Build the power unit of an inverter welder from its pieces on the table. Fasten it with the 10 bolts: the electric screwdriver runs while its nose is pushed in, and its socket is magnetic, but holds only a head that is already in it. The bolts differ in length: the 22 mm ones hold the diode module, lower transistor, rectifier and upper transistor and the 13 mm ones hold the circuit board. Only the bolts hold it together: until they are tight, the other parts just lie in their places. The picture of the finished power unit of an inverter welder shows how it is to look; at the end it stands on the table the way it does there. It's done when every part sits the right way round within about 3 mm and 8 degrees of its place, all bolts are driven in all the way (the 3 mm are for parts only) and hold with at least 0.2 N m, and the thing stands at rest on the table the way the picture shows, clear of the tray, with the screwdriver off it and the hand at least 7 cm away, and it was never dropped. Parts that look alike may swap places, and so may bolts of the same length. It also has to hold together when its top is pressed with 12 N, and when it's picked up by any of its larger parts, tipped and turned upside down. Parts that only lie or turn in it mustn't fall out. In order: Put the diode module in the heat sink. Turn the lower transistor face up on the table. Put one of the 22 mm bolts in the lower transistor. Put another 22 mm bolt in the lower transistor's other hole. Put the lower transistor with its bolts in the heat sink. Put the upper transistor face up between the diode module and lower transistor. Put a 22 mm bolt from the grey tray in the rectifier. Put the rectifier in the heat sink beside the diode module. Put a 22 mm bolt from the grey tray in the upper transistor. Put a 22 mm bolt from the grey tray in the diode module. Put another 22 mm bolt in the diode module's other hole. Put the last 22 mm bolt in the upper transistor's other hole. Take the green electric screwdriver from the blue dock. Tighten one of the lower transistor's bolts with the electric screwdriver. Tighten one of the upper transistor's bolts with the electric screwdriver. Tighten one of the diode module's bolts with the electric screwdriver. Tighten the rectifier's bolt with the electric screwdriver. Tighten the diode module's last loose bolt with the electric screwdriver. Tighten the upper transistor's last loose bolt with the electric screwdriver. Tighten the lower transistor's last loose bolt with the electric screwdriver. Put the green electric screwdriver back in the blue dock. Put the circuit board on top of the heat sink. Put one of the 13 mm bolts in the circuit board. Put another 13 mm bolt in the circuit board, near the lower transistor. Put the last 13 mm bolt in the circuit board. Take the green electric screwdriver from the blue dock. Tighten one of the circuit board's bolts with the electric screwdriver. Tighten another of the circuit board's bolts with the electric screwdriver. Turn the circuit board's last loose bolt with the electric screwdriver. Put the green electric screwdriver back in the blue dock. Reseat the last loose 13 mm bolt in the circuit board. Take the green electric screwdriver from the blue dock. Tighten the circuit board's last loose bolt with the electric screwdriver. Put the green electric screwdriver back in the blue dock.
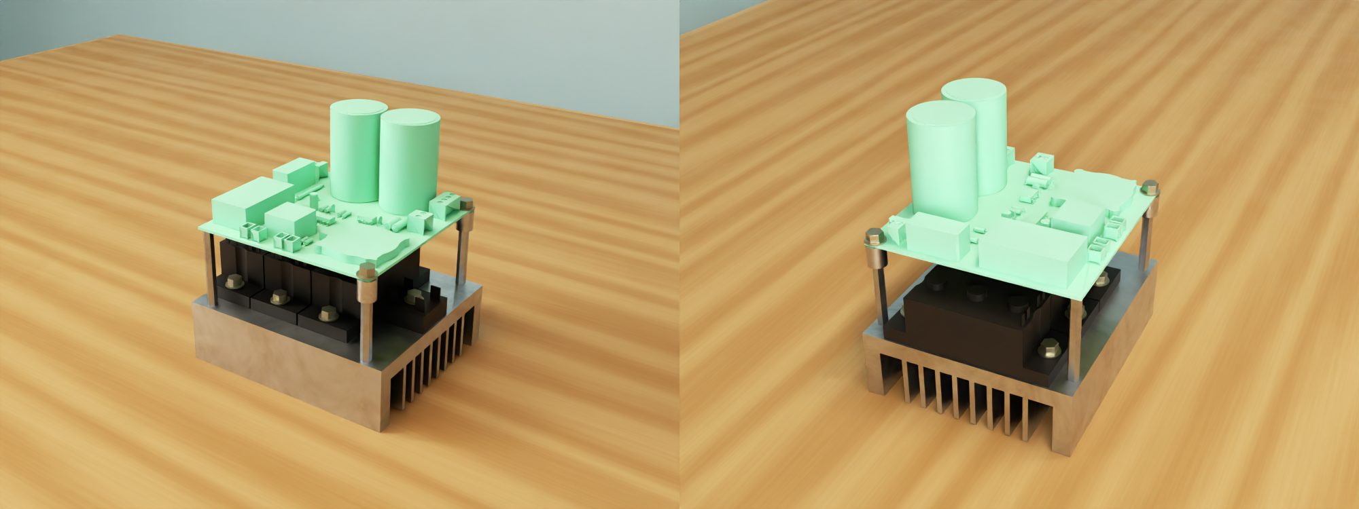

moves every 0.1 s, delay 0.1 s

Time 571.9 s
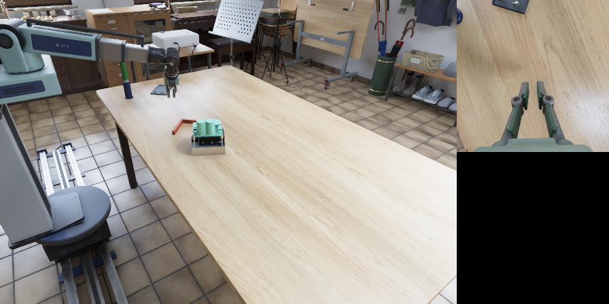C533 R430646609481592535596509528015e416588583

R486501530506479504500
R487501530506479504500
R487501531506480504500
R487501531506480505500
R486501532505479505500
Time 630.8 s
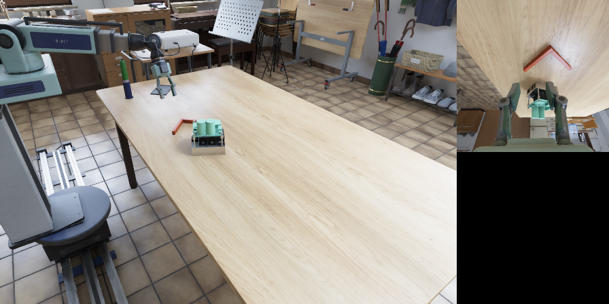C533 R437627562523589461583503556048e398574579

B501464500
B502455501
B501457501
B501469500
B501486500
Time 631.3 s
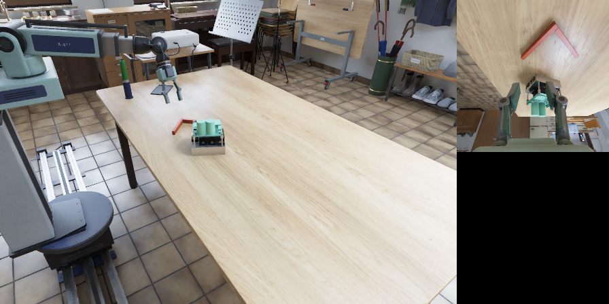C533 R447627548523589461583503556048e407574565

hold
hold
hold
hold
hold
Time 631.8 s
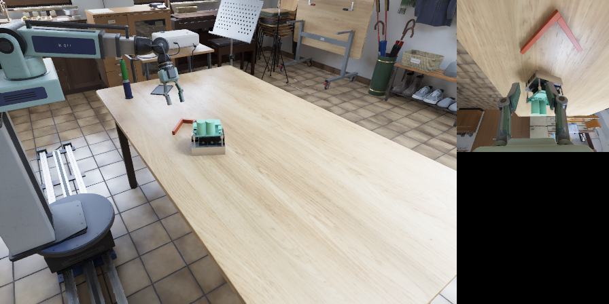C533 R448627545523589461583503556048e409574562

hold
hold
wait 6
R496493504
R489483511501500501500
R482469519502500501500
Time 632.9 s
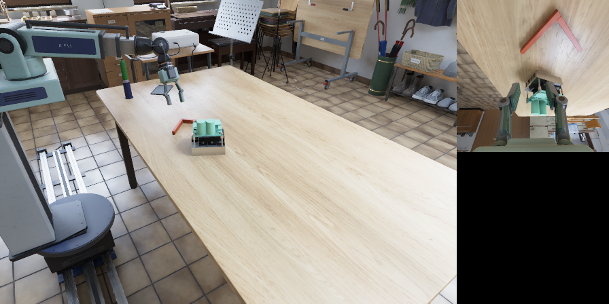C533 R448627545523589461583503556048e409573562

R477458526502500502500
R473454531503500502500
R471455534503500502500
R467461538504501503500
R464467542504501503500
